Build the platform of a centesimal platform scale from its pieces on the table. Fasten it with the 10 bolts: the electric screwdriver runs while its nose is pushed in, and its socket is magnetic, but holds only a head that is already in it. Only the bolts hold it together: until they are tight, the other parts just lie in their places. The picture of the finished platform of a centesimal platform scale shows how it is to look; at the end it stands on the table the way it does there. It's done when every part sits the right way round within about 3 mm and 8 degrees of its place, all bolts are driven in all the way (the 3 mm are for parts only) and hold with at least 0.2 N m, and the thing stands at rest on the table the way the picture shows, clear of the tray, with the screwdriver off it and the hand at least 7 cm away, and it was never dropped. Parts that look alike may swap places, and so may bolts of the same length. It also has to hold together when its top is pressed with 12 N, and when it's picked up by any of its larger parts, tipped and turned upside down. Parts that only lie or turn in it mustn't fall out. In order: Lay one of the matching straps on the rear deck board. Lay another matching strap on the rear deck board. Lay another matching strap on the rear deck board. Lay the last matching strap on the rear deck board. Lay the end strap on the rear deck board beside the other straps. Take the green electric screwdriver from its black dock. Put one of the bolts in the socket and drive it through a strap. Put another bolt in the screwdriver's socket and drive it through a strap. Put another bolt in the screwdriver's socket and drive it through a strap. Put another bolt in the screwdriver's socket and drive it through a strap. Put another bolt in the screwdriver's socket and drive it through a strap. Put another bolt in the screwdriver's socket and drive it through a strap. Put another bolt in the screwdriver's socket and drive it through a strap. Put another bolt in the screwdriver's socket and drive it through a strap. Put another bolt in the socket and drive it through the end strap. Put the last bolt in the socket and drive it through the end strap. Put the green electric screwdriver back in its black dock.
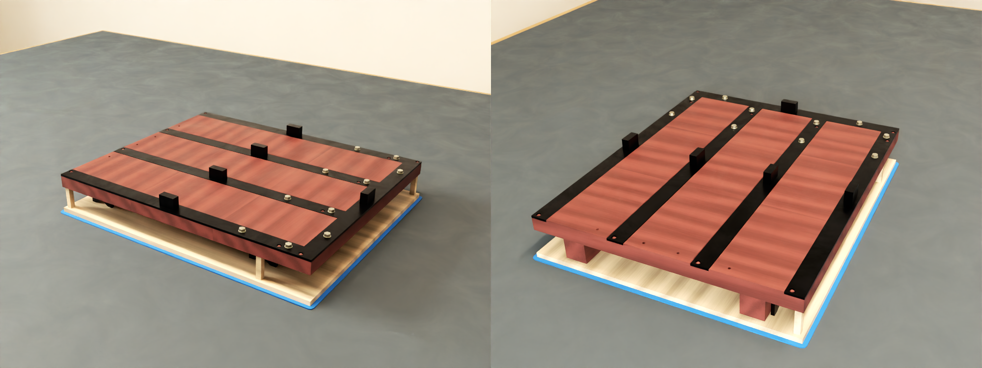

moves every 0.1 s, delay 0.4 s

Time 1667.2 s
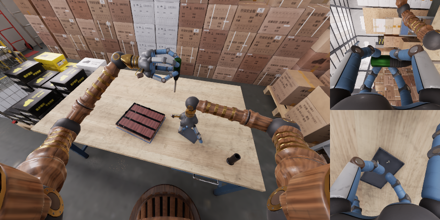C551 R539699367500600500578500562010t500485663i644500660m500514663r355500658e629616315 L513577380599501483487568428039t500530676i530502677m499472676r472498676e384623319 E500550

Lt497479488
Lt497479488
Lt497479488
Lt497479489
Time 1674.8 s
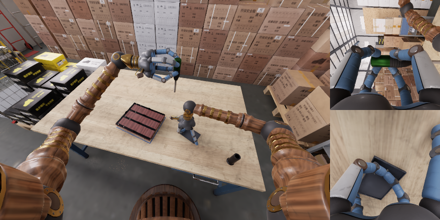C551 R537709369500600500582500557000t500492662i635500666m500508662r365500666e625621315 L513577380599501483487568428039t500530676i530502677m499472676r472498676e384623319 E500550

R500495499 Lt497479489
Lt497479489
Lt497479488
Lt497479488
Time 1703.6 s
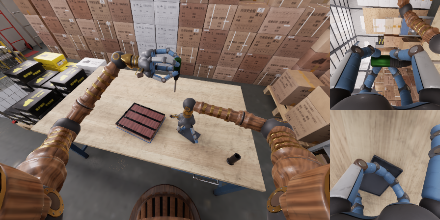C551 R536705370500600500581500558000t500492662i634500667m500508662r364500666e625619317 L513577380599501483487568428039t500530676i530502677m499472676r472498676e384623319 E500550

Lt497479488
Lt497479488
Lt497479489
Lt497479489
Lt497479488
Lt497479488
Rm500499500 Lt497479488
Lt497479488
Lt497479488
Lt497479489
Lt497479489
Lt497479488
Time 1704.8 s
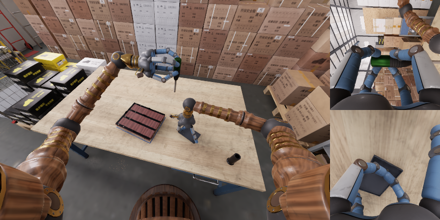C551 R536705370500600500581500558000t500492662i634500667m500508662r364500666e625619317 L513577380599501483487568428039t500530676i530502677m499472676r472498676e384623319 E500550

Lt497479488
Lt497479488
Lt497479488
Lt497479488
Lt497479489
Lt497479489
Lt497479488
Lt497479488
Lt497479488
Lt497479488
Lt497479488
Lt497479489
Lt497479489
Lt497479488
Lt497479488
Lt497479488
Lt497479488
Lt497479488
Lt497479489
Lt497479489
Lt497479488
Lt497479488
Lt497479488
Lt497479488
Lt497479488
Lt497479489
Lt497479489
Lt497479488
Lt497479488
Lt497479488
Lt497479488
Lt497479488
Lt497479489
Lt497479489
R500495499 L506499499t497479488
R500489499 L514499499t497479488
R501480499e502490505 L524499498t497479488
R501472499 L530499498t497479488
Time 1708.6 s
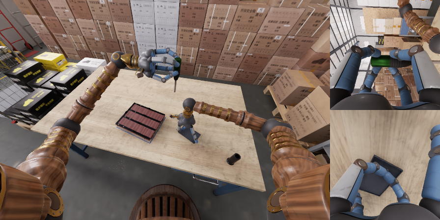C551 R536705370500600500581500558000t500492662i634500667m500508662r364500666e625619317 L513577380599501483487568428039t500530676i530502677m499472676r472498676e384623319 E500550

R503465499501499502500 L530499498t497479489e516494513
R505461498502498505500 L527499499500500500500t497479489
R507465497503497508500e522491485 L521498499t497479488
R509475496504496511500 L515499498t497479488
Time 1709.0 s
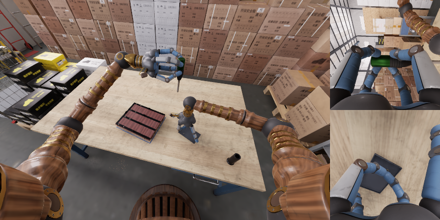C551 R537698370500600501581499558000t500492662i634500667m500508662r364500666e626615318 L521577380599501483487568428039t500530676i530502677m499472676r472498676e389622323 E500550

R510482496505496513500 L507498498t497479488
R510486498505495514500 L502498498t497479488
R511488498505495513500 Lt497479488
R511490497506496513500e519510464 L499499499t497479489
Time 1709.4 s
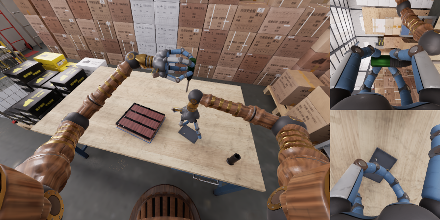C551 R539683370491599505579505561000t500492662i634500667m500508662r364500666e636611310 L531577380598501482486568428039t500530676i530502677m499472676r472498676e394620327 E500550

R511490497506496513500 Lt497479489
R510489497506495513500 Lt497479488
R510489497507496513500 Lt497479488
R509490497507496513500 Lt497479488
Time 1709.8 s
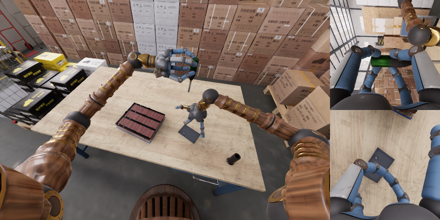C551 R543677369471595511572514568000t500492662i634500667m500508662r364500666e646616294 L533577380598501483487568428039t500530676i530502677m499472676r472498676e394620327 E500550

R507490498507496512500 Lt497479488
R506489499508496512500 Lt497479488
R505490499508496512500e498515472 Lt497479489
R504490499508497512500 Lt497479489
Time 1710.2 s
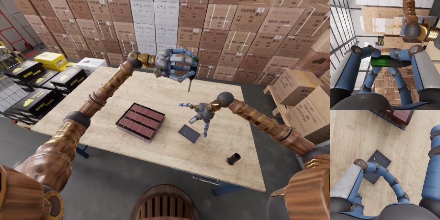C551 R546673369454587517565520573000t500492662i634500667m500508662r364500666e650620281 L533576380599501483487568428039t500530676i530502677m499472676r472498676e394620327 E500550

R503490500508497512500 Lt497479488
R502490501508497512500m500499499 Lt497479488
R501490502508497512500 Lt497479488
R499489502508497512500 Lt497479488
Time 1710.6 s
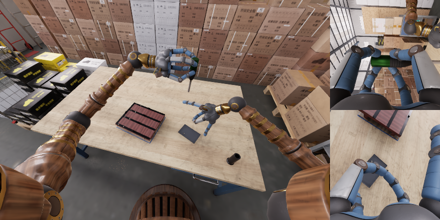C551 R549668369436573524555523580000t500492662i634500667m500508662r364500666e651629263 L533577380598501483487568428039t500530676i530502677m499472676r472498676e394620327 E500550

R498489502508498512500 Lt497479488
R497489502509498512500 Lt497479489
R496490502509498512500 Lt497479489
R495490503509498512500e479521494 Lt497479488
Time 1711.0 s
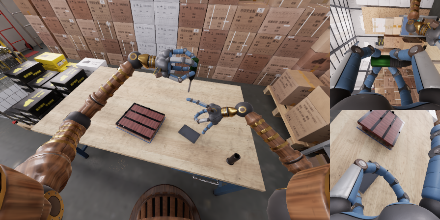C551 R550663370424558528548522585000t500492662i634500667m500507662r364500666e647636256 L533577380599501483487568428039t500530676i530502677m499472676r472498676e394620327 E500550

R493490503509498512500 Lt497479488
R492490504509499512500 Lt497479488
R491490504509499512500 Lt497479488
R491490504510499511500 Lt497479488
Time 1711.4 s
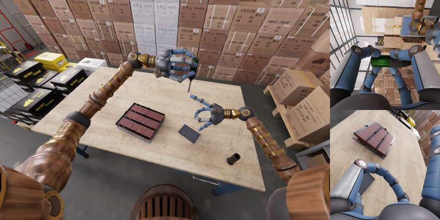C551 R549658371414539531541519589000t500492662i634500667m500507662r364500666e639646250 L533577380598501483487568428039t500530676i530502677m499472676r472498676e394620328 E500550

R491490505510500511500 Lt497479489
R491490504509500512500 Lt497479489
R491490504509500511500 Lt497479488
R491491505508500510500 Lt497479488
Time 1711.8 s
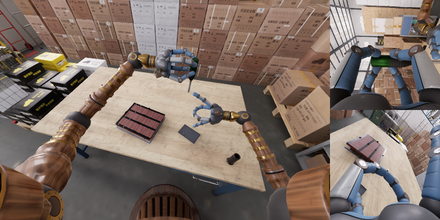C551 R546653373407518533536513592000t500492662i634500667m500507662r364500666e628656248 L533577380598501483487568428039t500530676i530502677m499472676r472498676e394620327 E500550

R492492504507500509500 Lt497479488
R494493503506500508500e484508506 Lt497479488
R495495501504500506500 Lt497479488
R496497501503501504500 Lt497479489
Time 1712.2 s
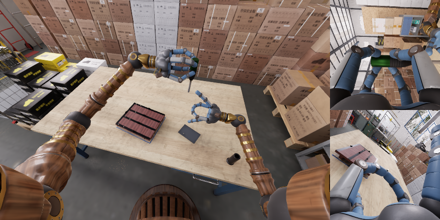C551 R542648376406497534534505594000t500492662i634500667m500507662r364500666e615664248 L533577380598501483487568428039t500530676i530502677m499472676r472498676e394620327 E500550

R498497500 Lt497479489
Lt497479488
Lt497479488
Lt497479488
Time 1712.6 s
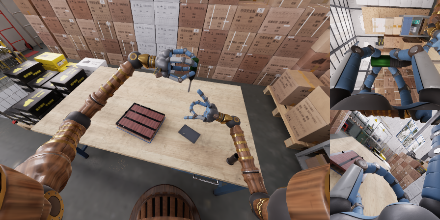C551 R540645378407483533533501594000t500492662i634500667m500507662r364500666e607668250 L533577380599501483487568428039t500530676i530502677m499472676r472498676e394620327 E500550

Lt497479488
Lt497479488
Lt497479489
Lt497479489
Lt497479488
Lt497479488
Lt497479488
Lt497479488
Lt497479488
Lt497479489
Lt497479489
Lt497479488
Lt497479488
Lt497479488
Lt497479488
Lt497479488
Lt497479489
Lt497479489
Lt497479488
Lt497479488
Lt497479488
Lt497479488
Lt497479488
Lt497479489
Lt497479489
Lt497479488
Lt497479488
Lt497479488
Lt497479488
Lt497479488
Lt497479489
Lt497479489
Lt497479488
Lt497479488
Lt497479488
Lt497479488
Lt497479488
Lt497479489
Lt497479489
Lt497479488
Lt497479488
Lt497479488
Lt497479488
Lt497479488
Lt497479489
Lt497479489
Lt497479488
Lt497479488
Lt497479488
Lt497479488
Lt497479488
Lt497479489
Lt497479489
Lt497479488
Lt497479488
Lt497479488
Lt497479488
Lt497479488
Lt497479489
Lt497479489
Lt497479488
Lt497479488
Lt497479488
L500501499500502500500t497479488
L501504500500505500500t497479488
L503508500500508500500t497479489
L504511500500511500500t497479489
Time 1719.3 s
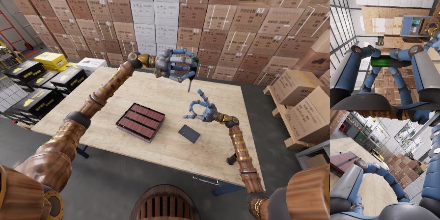C551 R539645378408481534534500594000t500492662i634500667m500507662r364500666e606669250 L533577380598501483487568428039t500530676i530502677m499472676r472498676e394620327 E500550

L505512499500512500500t497479488e521495512
L505512499500512500500t497479488
L504512499500513500500t497479488
L504512500500513500500t497479488
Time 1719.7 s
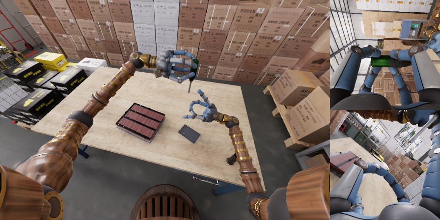C551 R539645378408481534534500594000t500492662i634500667m500507662r364500666e606669250 L534580380596501474480568430039t500530676i530502677m499472676r472498676e400621330 E500550

L505513500500512500500t497479488
L506514499500512500500t497479489
L506516498500511500500t497479489e526489512
L507518497501510500500t497479489
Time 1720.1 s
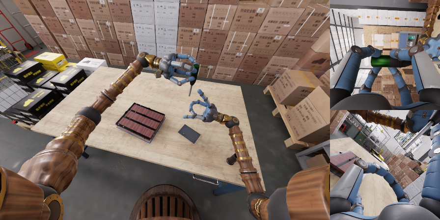C551 R539645378408481534534500594000t500492662i634500667m500507662r364500666e606669250 L535585380591501458468568434039t500530676i530502677m499472676r472498676e407619334 E500550

L507518496501506501500t497479488
L506515496500503501500t497479488
L502509497t497479488
L500503497t497479488
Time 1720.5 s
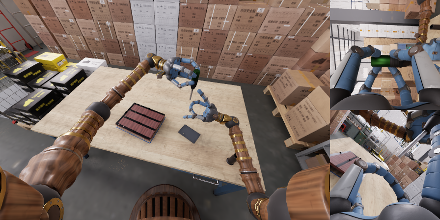C551 R539645378408481534534500594000t500492662i634500667m500507662r364500666e605669250 L538592379581501442457568441038t500530676i530502677m499472676r472498676e418615339 E500550

L499500498t497479489
Lt497479489
Lt497479489
Lt497479488
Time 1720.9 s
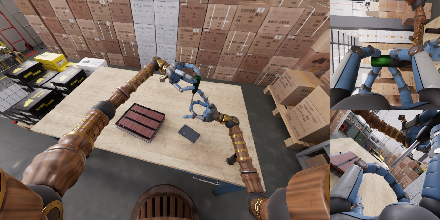C551 R539645378408481534534500594000t500492662i634500667m500507662r364500666e605669250 L540599378577501436453568444038t500530676i530502677m499472676r472498676e424615340 E500550

Lt497479488
Lt497479488
Lt497479489
Lt497479489
Lt497479489
Lt497479488
Lt497479488
Lt497479488
Lt497479489
Lt497479489
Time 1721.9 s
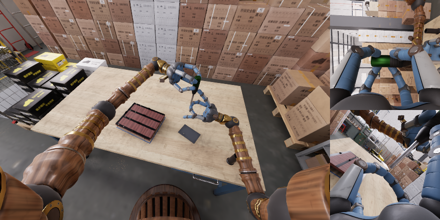C551 R539645378408481534534500594000t500492662i633500667m500507662r364500666e605669250 L540599378577502437453568444038t500530676i530502677m499472676r472498676e424615340 E500550

Lt497479489
Lt497479488
Lt497479488
Lt497479488
Lt497479488
Lt497479489
Lt497479489
Lt497479489
Lt497479488
Lt497479488
Lt497479488
Lt497479489
Lt497479489
Lt497479489
Lt497479488
Lt497479488
Lt497479488
Lt497479488
Lt497479489
Lt497479489
Lt497479489
Lt497479488
Lt497479488
Lt497479488
Lt497479489
Lt497479489
